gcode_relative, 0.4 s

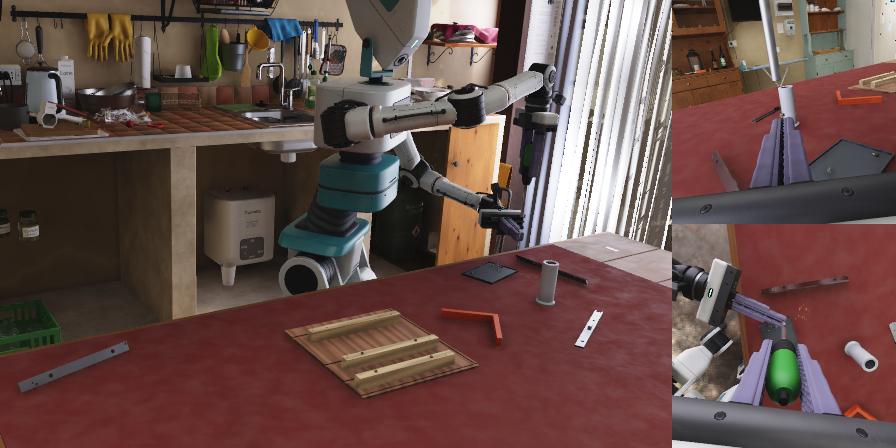R 500 63 287, 0 -1 -100, 66 -75 1, 30. L 495 70 99, 43 -90 -4, -90 -43 0, 2. Base. Camera 589 -1949 702, -29 91 -29, 95 31 5

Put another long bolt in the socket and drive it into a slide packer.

T1 G91 G1 X0.0 Y1.3 Z-12.9 A0.0 B0.0 C0.0 S0.0
T2 G91 G1 X0.0 Y0.0 Z0.0 A0.0 B0.0 C0.0 S4.3
